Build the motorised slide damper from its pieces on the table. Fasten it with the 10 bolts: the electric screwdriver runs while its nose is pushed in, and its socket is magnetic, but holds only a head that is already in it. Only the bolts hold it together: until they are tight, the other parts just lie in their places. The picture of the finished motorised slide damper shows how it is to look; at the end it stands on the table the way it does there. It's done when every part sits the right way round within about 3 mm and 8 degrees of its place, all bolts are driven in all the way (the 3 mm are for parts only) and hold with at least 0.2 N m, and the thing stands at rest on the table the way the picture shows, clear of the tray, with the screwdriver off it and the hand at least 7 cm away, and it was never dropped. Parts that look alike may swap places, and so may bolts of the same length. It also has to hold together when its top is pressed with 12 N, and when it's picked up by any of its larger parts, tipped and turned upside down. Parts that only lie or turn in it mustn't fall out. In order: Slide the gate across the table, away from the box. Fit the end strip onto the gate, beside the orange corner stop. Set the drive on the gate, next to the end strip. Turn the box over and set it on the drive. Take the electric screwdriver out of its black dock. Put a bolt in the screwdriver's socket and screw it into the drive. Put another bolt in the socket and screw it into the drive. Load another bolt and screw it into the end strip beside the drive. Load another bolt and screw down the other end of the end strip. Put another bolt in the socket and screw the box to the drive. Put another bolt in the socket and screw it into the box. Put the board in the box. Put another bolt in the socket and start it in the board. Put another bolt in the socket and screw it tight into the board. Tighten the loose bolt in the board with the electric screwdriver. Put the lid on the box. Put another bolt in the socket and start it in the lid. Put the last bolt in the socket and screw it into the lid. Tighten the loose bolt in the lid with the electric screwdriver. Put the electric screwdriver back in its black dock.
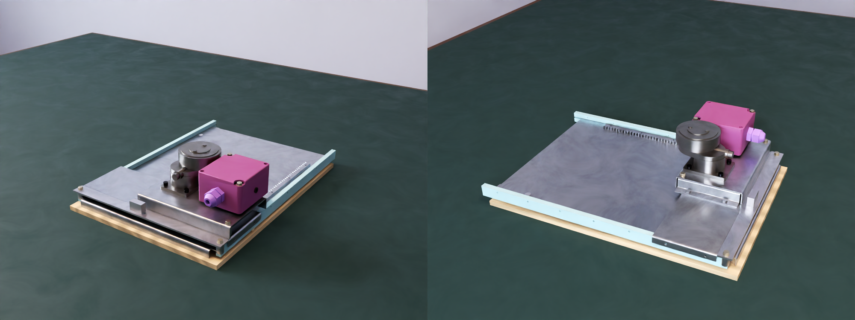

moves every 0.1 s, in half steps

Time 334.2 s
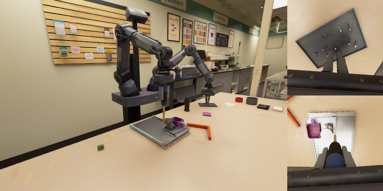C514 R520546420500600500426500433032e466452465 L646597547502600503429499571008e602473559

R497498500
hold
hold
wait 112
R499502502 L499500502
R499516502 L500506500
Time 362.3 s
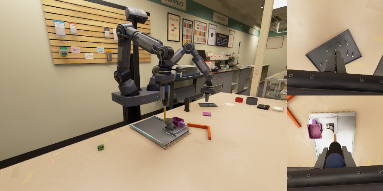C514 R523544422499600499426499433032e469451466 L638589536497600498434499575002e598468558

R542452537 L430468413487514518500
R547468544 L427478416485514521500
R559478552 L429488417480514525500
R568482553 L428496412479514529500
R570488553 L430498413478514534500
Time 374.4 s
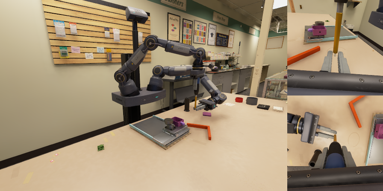C514 R584545468500600500426500433032e509465484 L583581468407521469468500595013e611518540

R495478497
R488472486 L500498507501506496500
R477474474 L506500516501514491500
R467480457 L512504531502524484500
R459486444 L516506546501532478500
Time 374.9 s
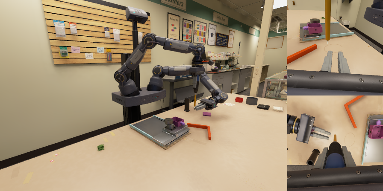C514 R580540462500600500426500433032e506462481 L585581471406527478478501597013e610517538

R455490436 L522508555500538476500
R450494432 L524508556501542474500
R447496433 L527506559501544471500
R450496435 L530504558499544470496
R453496439 L529506560497544470500
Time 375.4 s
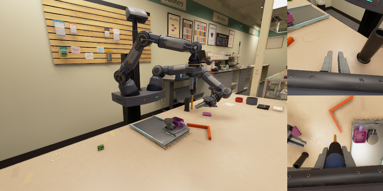C514 R568539445500600500426500433032e497460474 L592584486413549511514502599013e607510533

R450496435 L529508560494546471500
R452498436 L530510561490546473500
R455502436 L535510562488546472500
R462506446 L537510561485546472500
R469512458 L538510557483548473500
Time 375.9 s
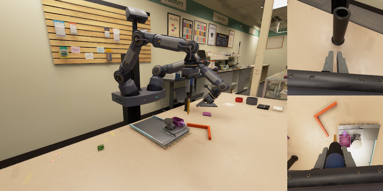C514 R557540429500600500426500433032e491460467 L601587501439570536553502585008e604497534

R479518475 L538508557481550474500
R487524488 L539504555480548476500
R492526494 L542504555475550477500e496444544
R497522500 L540504553472550480500
R500512503 L540504553471552482500
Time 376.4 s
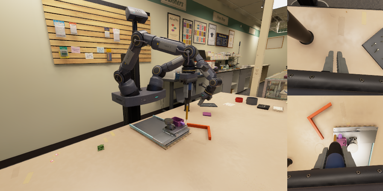C514 R554547425500600500426500433032e491462464 L612589516473588539585503552008e602482543

L543504553469552485500
L543506553467554488500
L542508552465554490500
L540506553465554494500
L539504552464554499500
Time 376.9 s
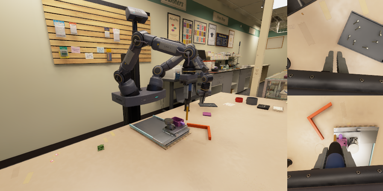C514 R554547425500600500426500433032e491462464 L624591530496598517600503505008e602472563

L534506549467550498500
L525510540471542499500
R497498500 L514518525481528499500
L506524512491514499500
L499520502
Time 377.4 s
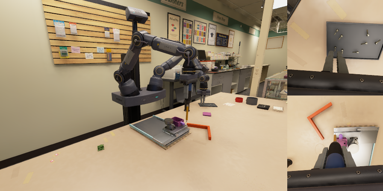C514 R555547425500600500426500433032e491463464 L630595538499600497596500473008e604474579

L497510500500500500500
hold
hold
hold
hold
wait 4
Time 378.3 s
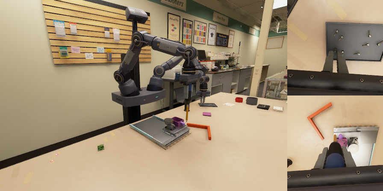C514 R555547425500600500426500433032e491463464 L630597538499600497596501473008e604475579

hold
hold
hold
hold
hold
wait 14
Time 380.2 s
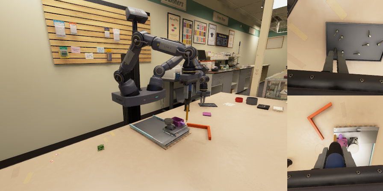C514 R555547425500600500426500433032e491463464 L630597538499600497596501473008e604475579

hold
hold
hold
hold
hold
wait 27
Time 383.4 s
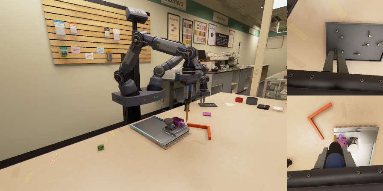C514 R555547425500600500426500433032e491463464 L630597538499600497596501473008e604475579

hold
hold
hold
hold
hold
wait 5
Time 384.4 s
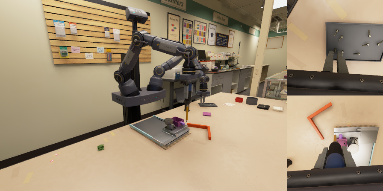C514 R555547425500600500426500433032e491463464 L630597538499600497596501473008e604475579

hold
hold
hold
hold
hold
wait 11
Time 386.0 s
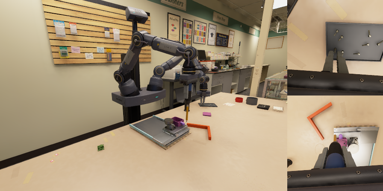C514 R555547425500600500426500433032e491463464 L630597538499600497596501473008e604475579

hold
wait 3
R496502502
R496516502
R496526502
R497522500
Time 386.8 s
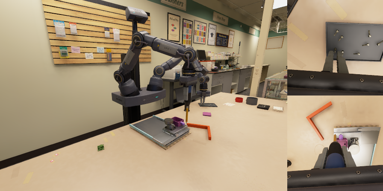C514 R554551425500600500426500433032e492463464 L630597538499600497596501473008e604475579

R497512500
R497506500
R496504499
R496502499
R497502500
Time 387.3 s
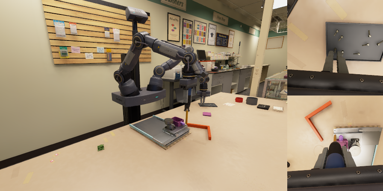C514 R554553425500600500426500433032e492464463 L630597538499600497596501473008e604475579

hold
hold
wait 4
R497498500
R497502500
R497508500
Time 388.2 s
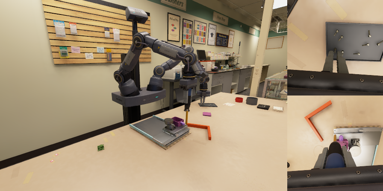C514 R554554425500600500426500433032e493465463 L630597538499600497596501473008e604475579

R497512500
R497512500
R497514500
R497510500
hold
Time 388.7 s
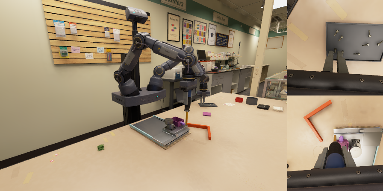C514 R554556425500600500426500433032e493465463 L630597538499600497596500473008e604475579

R497508500
hold
R497510500
hold
hold
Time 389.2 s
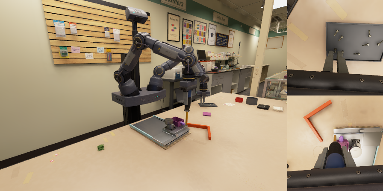C514 R554556425500600500426500433032e493466463 L630597538499600497596500473008e604475579

hold
R497510500
hold
hold
hold
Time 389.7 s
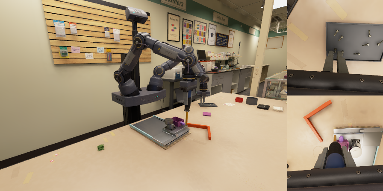C514 R554556425500600500426500433032e493466463 L630597538499600497596500473008e604475579

R497510500
hold
hold
hold
R497510500
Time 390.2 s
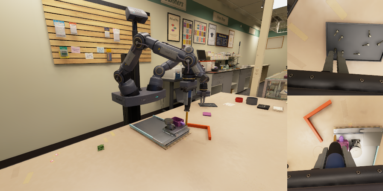C514 R554557425500600500426500433032e493466463 L630597538499600497596500473008e604475579

hold
hold
hold
R497510500
hold
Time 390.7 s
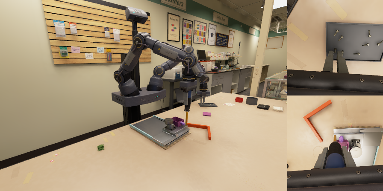C514 R554557425500600500426500433032e493466463 L630597538499600497596500473008e604475579

hold
hold
R497510500
hold
hold
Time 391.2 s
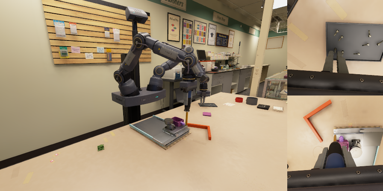C514 R554557425500600500426500433032e493466463 L630597538499600497596500473008e604475579

hold
R497510500
hold
hold
R497510500
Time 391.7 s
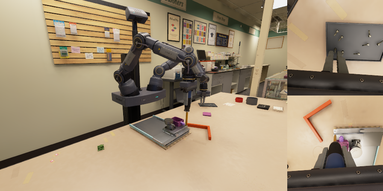C514 R554557425500600500426500433032e493466462 L630597538499600497596500473008e604475579

hold
hold
R497510500
hold
hold
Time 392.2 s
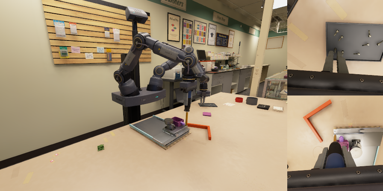C514 R554557425500600500426500433032e493466462 L630597538499600497596500473008e604475579

R497510500
hold
R497512500
hold
R497510500
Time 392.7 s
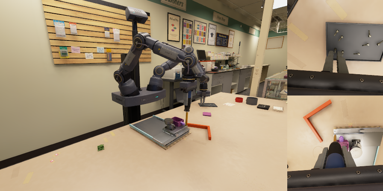C514 R554557425500600500426500433032e494466462 L630597538499600497596500473008e604475579

hold
hold
hold
hold
hold
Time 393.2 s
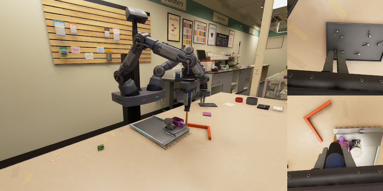C514 R554557425500600500426500433032e493466462 L630597538499600497596501473008e604475579

Re508500506
hold
hold
hold
hold
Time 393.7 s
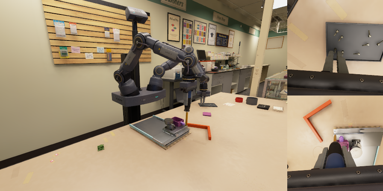C514 R554557425500600500426500433032e494466463 L630597538499600497596500473008e604475579

hold
hold
hold
hold
hold
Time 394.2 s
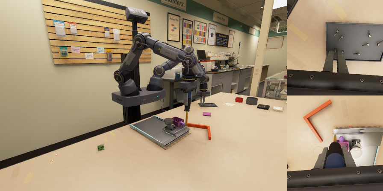C514 R554557425500600500426500433032e494466463 L630597538499600497596500473008e604475579

hold
hold
hold
hold
hold
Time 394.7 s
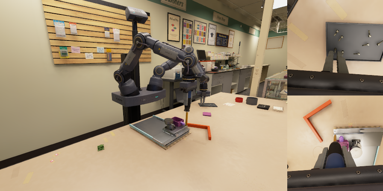C514 R554557425500600500426500433032e494466463 L630597538499600497596500473008e604475579

hold
hold
hold
hold
hold
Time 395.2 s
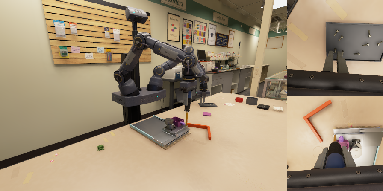C514 R554557425500600500426500433032e494466463 L630597538499600497596500473008e604475579

hold
hold
hold
hold
hold
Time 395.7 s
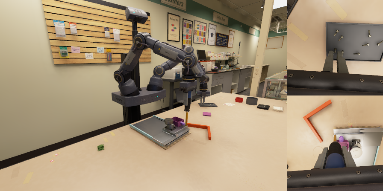C514 R554557425500600500426500433032e494466463 L630597538499600497596500473008e604475579

hold
hold
hold
L499498502500502500500
L501494508500514500500
